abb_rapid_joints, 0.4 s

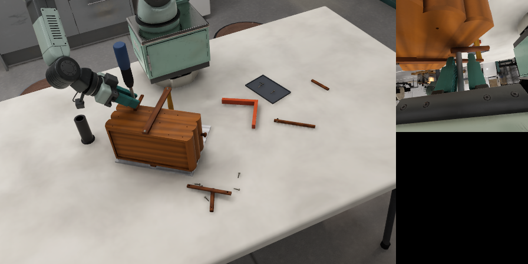R joints 85 59 49 106 -6 61 -123, 319 -230 188, 5 73 -68, -100 7 0, 22. Camera 1240 -337 920, -67 22 -70, 39 92 -8
MoveAbsJ [84.7,59.1,49.3,105.7,-5.7,61.1,-122.8], vmax, fine, tool0;
g_MoveTo 22.4;

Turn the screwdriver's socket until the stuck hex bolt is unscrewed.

MoveAbsJ [91.7,56.4,50.1,114.5,1.0,47.5,-118.0], vmax, fine, tool0;
g_MoveTo 21.9;
